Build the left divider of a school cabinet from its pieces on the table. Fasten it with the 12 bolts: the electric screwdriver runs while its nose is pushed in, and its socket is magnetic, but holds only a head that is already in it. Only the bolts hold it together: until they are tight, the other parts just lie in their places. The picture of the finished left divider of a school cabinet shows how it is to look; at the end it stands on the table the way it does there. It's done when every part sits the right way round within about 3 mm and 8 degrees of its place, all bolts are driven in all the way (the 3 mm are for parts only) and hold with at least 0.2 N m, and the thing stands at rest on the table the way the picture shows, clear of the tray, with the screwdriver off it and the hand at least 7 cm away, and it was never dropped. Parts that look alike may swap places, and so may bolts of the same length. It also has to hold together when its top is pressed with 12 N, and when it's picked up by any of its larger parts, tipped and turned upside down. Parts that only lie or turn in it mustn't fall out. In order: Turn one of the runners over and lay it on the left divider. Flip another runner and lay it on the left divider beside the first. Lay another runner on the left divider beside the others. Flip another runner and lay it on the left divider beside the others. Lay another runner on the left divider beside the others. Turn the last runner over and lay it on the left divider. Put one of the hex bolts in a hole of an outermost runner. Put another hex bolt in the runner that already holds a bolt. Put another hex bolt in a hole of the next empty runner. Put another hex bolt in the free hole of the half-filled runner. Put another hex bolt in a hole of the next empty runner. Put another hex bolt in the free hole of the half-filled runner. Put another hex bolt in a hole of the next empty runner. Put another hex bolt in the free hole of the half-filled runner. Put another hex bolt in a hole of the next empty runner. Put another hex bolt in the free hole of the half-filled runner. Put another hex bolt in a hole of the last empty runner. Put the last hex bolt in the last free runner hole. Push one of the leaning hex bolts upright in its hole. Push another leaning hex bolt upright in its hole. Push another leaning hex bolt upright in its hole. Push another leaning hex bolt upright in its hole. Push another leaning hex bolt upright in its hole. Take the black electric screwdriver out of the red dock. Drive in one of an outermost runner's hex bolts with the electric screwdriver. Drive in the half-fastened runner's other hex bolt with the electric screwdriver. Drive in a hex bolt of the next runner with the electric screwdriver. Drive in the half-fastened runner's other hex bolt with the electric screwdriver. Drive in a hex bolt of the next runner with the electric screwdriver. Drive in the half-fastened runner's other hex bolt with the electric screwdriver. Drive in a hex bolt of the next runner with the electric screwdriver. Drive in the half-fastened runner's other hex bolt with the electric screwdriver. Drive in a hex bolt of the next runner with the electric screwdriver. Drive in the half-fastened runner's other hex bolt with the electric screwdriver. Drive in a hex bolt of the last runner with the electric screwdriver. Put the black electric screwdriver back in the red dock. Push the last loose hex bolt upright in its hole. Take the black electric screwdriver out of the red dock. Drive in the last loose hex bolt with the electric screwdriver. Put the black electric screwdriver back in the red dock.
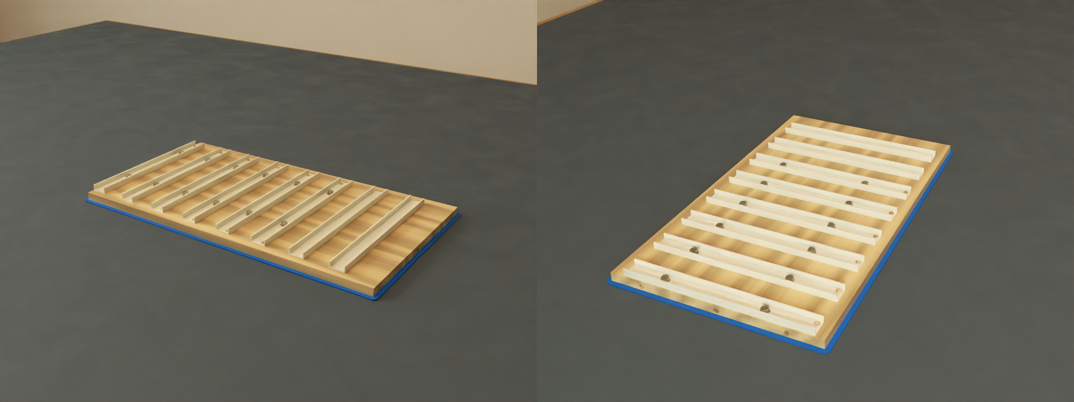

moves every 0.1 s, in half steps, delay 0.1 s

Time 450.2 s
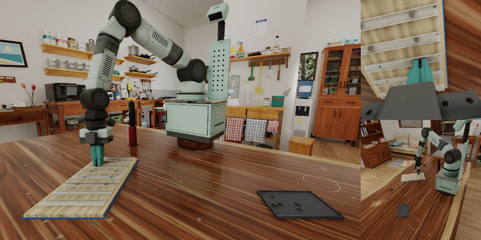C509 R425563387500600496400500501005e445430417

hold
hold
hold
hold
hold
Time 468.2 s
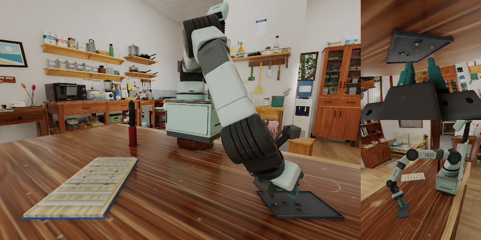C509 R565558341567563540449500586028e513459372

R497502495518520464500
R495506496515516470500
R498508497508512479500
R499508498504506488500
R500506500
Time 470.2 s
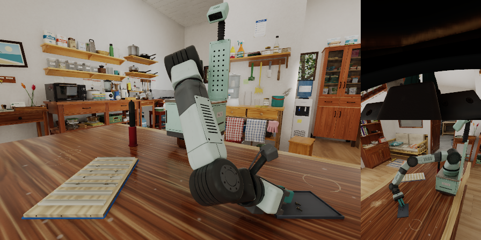C509 R564560340584536540457500590011e501480372

R500504500500488500500
R501504502
R501506502
R500506500
R500504500
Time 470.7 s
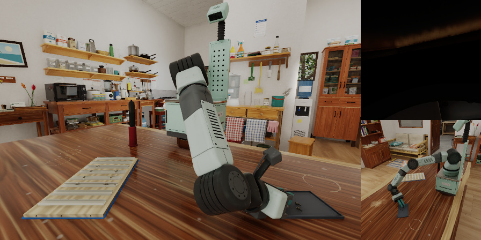C509 R564561340582536545452500587011e505485373

R499502498
R499502498
hold
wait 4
R500500500500500500497
hold
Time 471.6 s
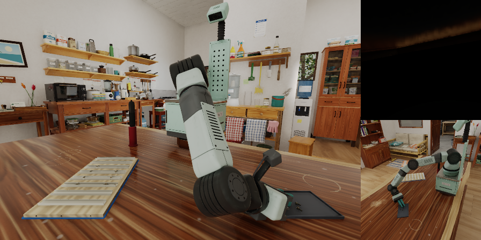C509 R564562340582536545452500588011e505486373

hold
R500500500500500500497
hold
hold
R500500500500500500505
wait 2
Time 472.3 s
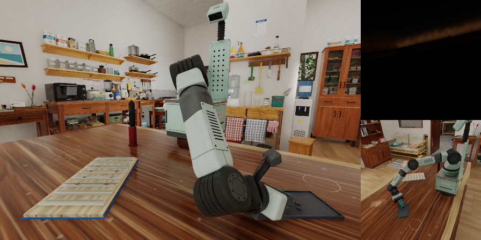C509 R564562340582536545452500588006e505486373

hold
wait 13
R500496500500498500500
R497490502
R484480508498496504500
R467472515495492508500
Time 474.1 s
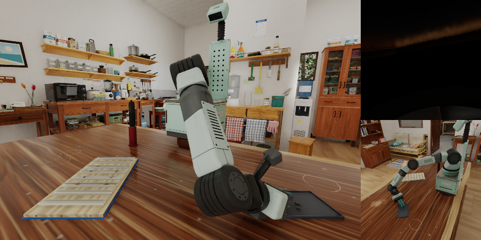C509 R563560340581536546451500587006e504482372

R444466524490486515500
R420464534488480519500
R401470541484474524500
R397480546482472525500
R393488548479472524500
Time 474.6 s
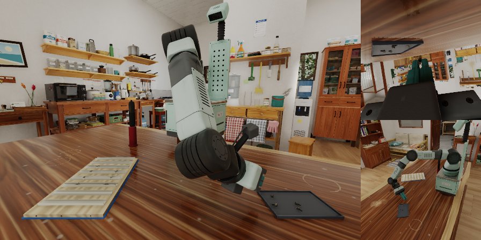C509 R546553347568551552439500579006e499464373

R390494550478472522500
R389496548478472522500
R386496543477472523500
R394496538476472522500
R397496538474470518500
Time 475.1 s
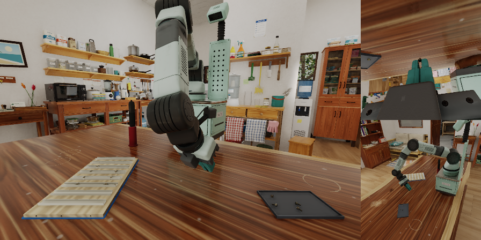C509 R514551361539576552420500560006e493439380

R395496542473470516500
R393498543473472516500
R394502541472472515500
R391506540471472513500
R392504542469472511500
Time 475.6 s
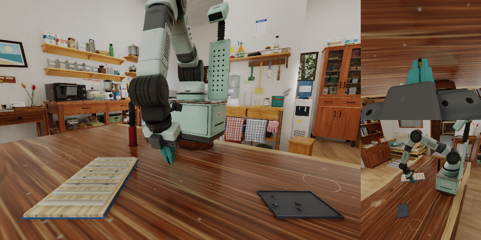C509 R485551372515592536407501536006e486424389

R397502543469474511500
R398506540470474509500
R401514536469474507500
R411520535473476505500
R425524531476478503500
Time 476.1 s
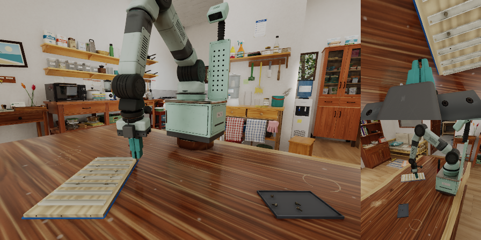C509 R460553382502599513401500514006e473418400

R443526522480484502500
R456526517485488502500
R476522510493494500500
R490516503
R500510500
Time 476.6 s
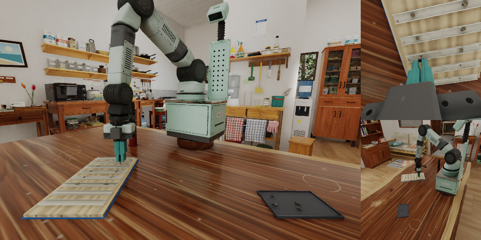C509 R446560387500600497400500500006e457423409

R500506500
R500504500
R500502500
R500502500
hold
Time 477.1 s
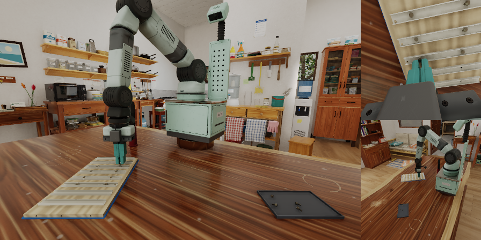C509 R446561387500600497400500500006e457424408

hold
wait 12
R500502500
hold
R500502500
R500502500
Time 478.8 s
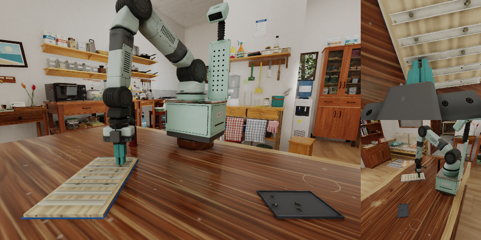C509 R446561387500600497400500500006e457424408

R500504500
hold
hold
hold
R502502499
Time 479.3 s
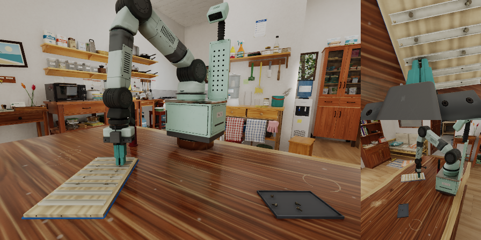C509 R446562387500600497400500500006e457424408

R503502501
hold
R501502502
hold
hold
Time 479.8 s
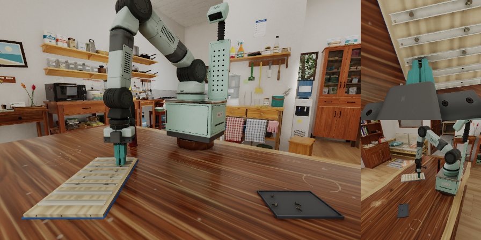C509 R446562387500600497400500500006e457424408

R501502502
hold
hold
hold
R500498500
R500496500
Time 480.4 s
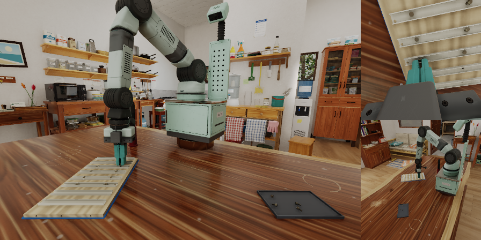C509 R446562388500600497400500500006e457424408

hold
R500500500
R498502501
R498504501
hold
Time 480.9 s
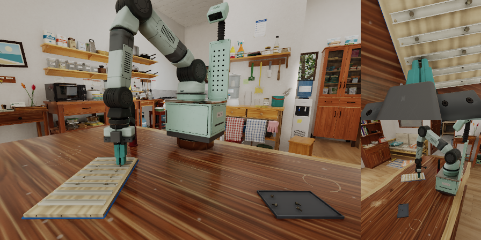C509 R446562388500600497400500500006e457424408

hold
R500500500
R500502500
hold
hold
hold
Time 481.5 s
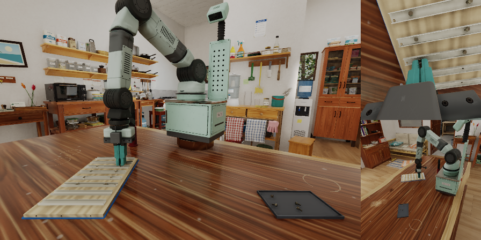C509 R446562388500600497400500500006e457425408

hold
hold
hold
hold
hold
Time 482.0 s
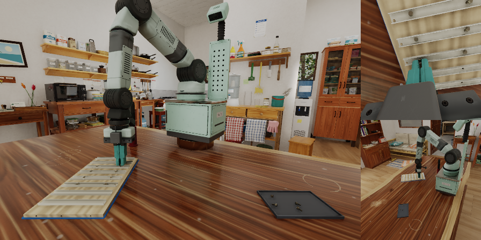C509 R446562388500600497400500500006e457425408

R500502500
R500504500
R499504498
hold
R500502500
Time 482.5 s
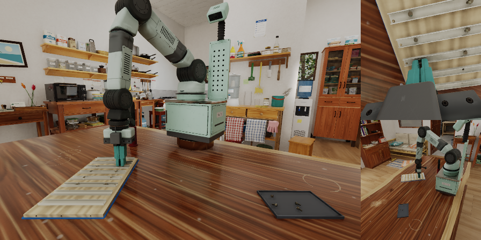C509 R446563388500600498400500500006e456425407

hold
hold
hold
hold
hold
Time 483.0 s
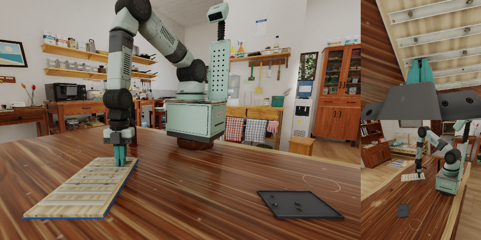C509 R446563388500600497400500500006e456425407

hold
hold
hold
hold
hold
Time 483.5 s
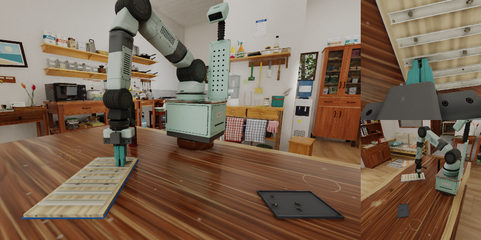C509 R446563388500600497400500500006e456425407

hold
hold
hold
hold
hold
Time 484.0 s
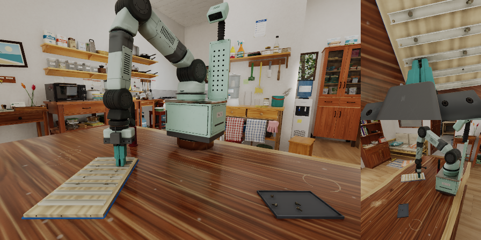C509 R446563388500600497400500500006e456425407

hold
hold
hold
hold
hold
hold
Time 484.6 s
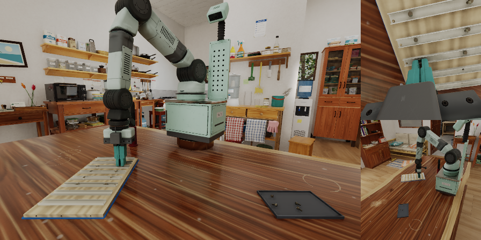C509 R446563388500600497400500500006e456425407

hold
hold
hold
hold
hold
hold
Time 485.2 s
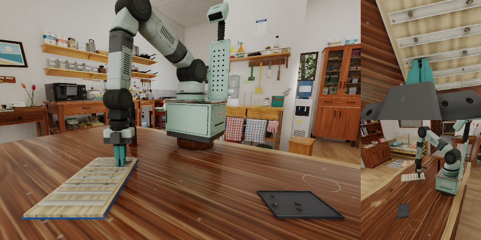C509 R446563388500600497400500500006e456425407

hold
hold
hold
hold
R499500498500500500523
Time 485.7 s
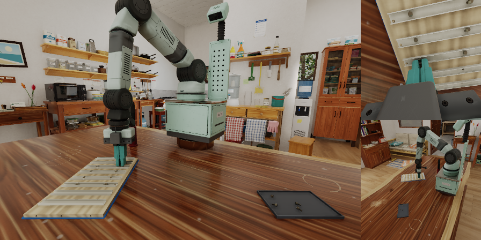C509 R446563388500600497400500500006e456425407

hold
hold
R500502500
hold
hold
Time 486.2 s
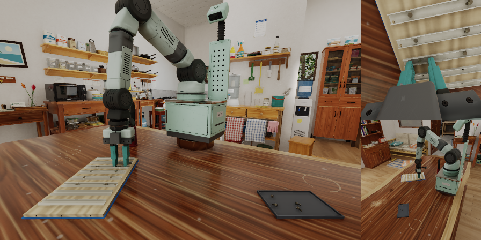C509 R445563387500600497400500500029e457425407

R501500502
R501494502
R504486500
R518476491504504500500
R539470484512508500500
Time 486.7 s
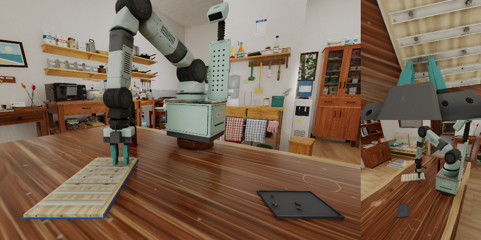C509 R446561388500600497400500500029e457424408

R564468478521514499500
R582472474527518498500
R592476470530520496500
R594482469532520495500
R602488464534522494500
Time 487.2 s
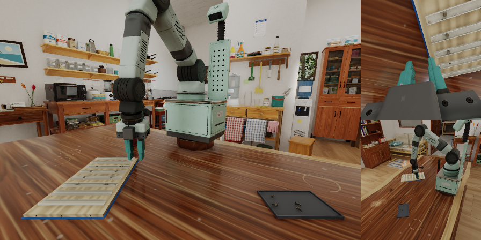C509 R466553381503598519401500516029e480420394

R606492462534522494500
R608494463533522489500
R610496462532522488500
R610498462532522488500
R609498460531522486500
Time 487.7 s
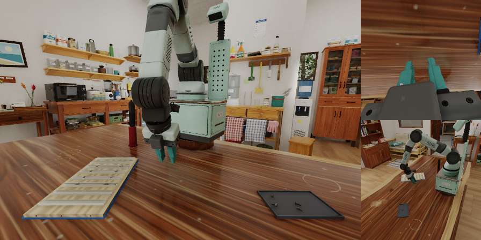C509 R492551372516588544406500534029e491428385

R608500458530522484500
R604502459530522484500
R607504457529522482500
R607506457528522481500
R609508456527524479500
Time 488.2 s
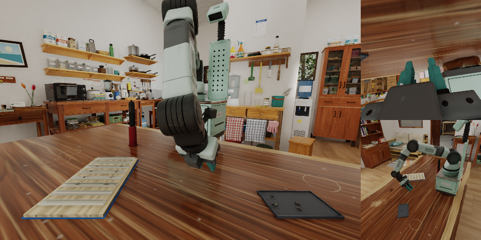C509 R525551359540567563416500554029e500452374

R608512454525524480500
R600518456523522479500
R591524462521520480500
R576526468517518482500
R558524477512514486500
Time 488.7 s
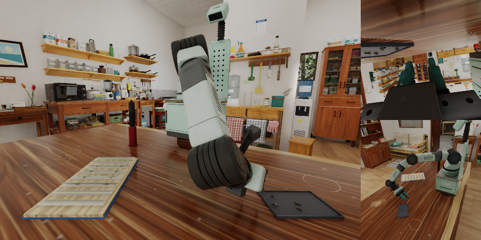C509 R550555349561545566427499568029e506475372

R537520485507510491500
R518514491502504496500
R505508497
R502504499
hold
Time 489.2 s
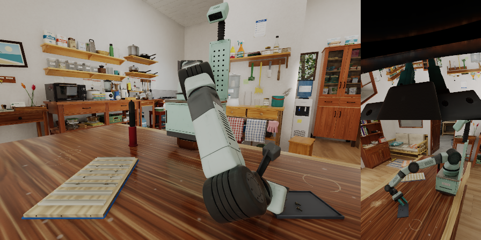C509 R559559345568536564431500573029e511490373

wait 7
R500500500500500500483
R501502502
hold
R501504502
R503506501
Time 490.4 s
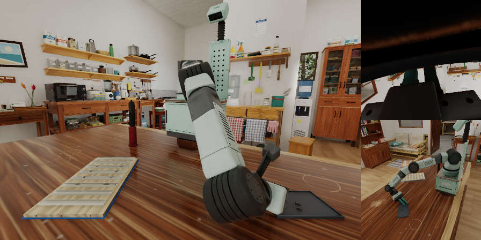C509 R559559345568536564431500573012e511490373

R503506501
R500506500
R499506498
R500506500
R501504502
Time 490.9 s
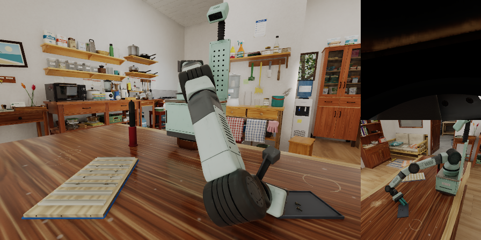C509 R559561345568536564431500573012e511492374

R501504502
hold
R500502500
R500502500
hold
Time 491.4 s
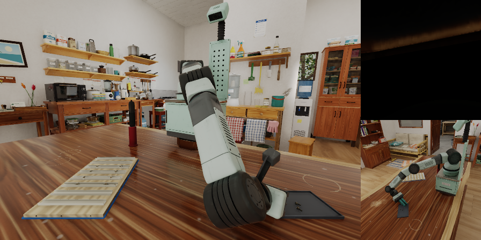C509 R559562346568536564431500573012e511494374

hold
hold
hold
hold
R500498500
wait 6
R500500500500500500497
hold
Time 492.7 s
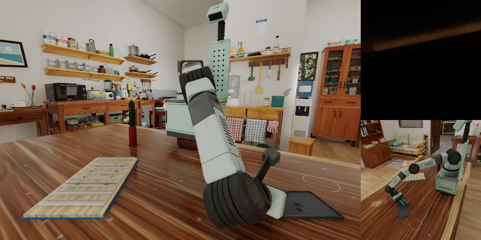C509 R559562346568536564431500573012e511493374

hold
R500500500500500500497
hold
R500500500500500500497
hold
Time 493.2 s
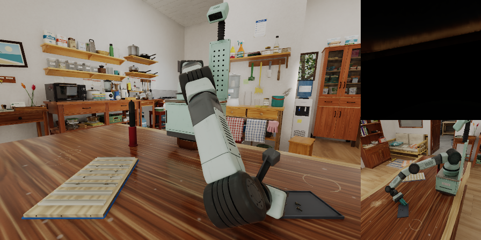C509 R559562346568536564431500573006e511493374

hold
R500500500500500500505
hold
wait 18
R500498500
R498492501
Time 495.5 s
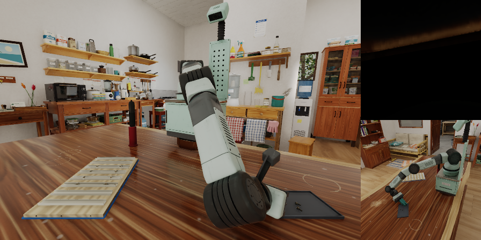C509 R559562346568536564431500573006e511493374

R493486500498500501500
R476480503496496505500
R455472506492494507500
R435468509490490511500
R417468510486486515500
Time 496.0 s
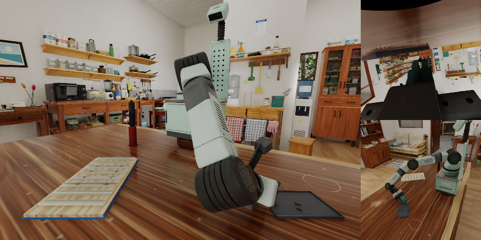C509 R550556347563543565428500570006e506479372

R402474512483484518500
R393480513481482516500
R388484516481482516500
R388488519480482517500
R384490521477482516500
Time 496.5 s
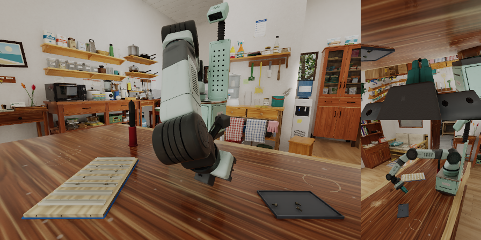C509 R522550351545562564419500558006e497459374

R384492521477480516500
R392492523478480513500
R399492526478482513500
R399494530476482514500
R394496533475482513500
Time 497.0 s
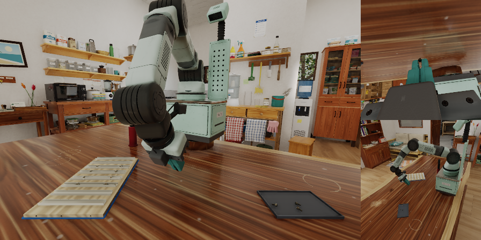C509 R495549357528579555411500545006e490445378

R394498541474482511500
R397498546474482511500
R399500549474480511500
R402502550475480508500
R405506555475482508500
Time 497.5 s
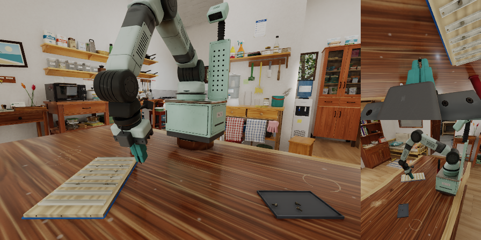C509 R464549370510593536404500526006e478427391

R408508560474484507500
R407510563474484507500
R409512559475482506500
R414518559474482504500
R419524560476484503500
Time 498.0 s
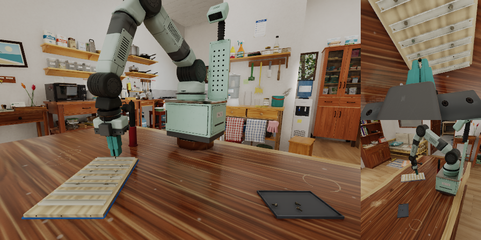C509 R440552386502599513401500510006e462421406

R429530557478486502500
R444532547480488502500
R460528534487492501500
R476522519491494501500
R489516509
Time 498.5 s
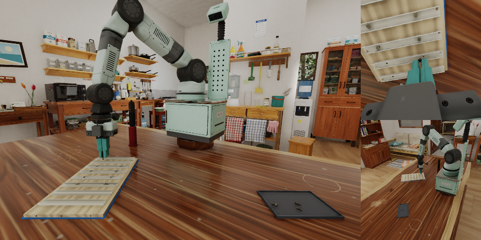C509 R426560397500600498400500500006e446425421

R497510502
R499506498
hold
R500502500
hold
hold
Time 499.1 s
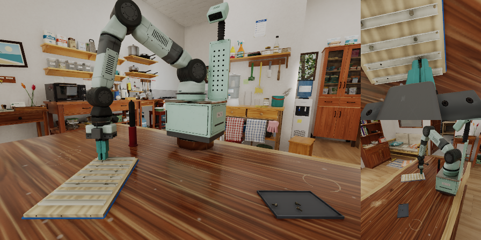C509 R425561397500600497400500500006e445426421

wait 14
R499502498
hold
R500502500
R500502500
hold
hold
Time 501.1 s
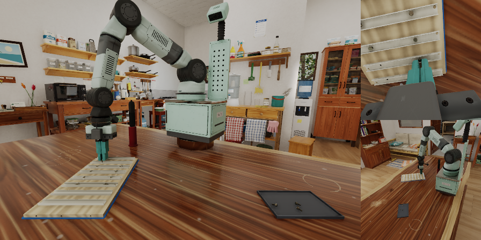C509 R425562397500600497400500500006e445427420

R500502500
hold
hold
hold
hold
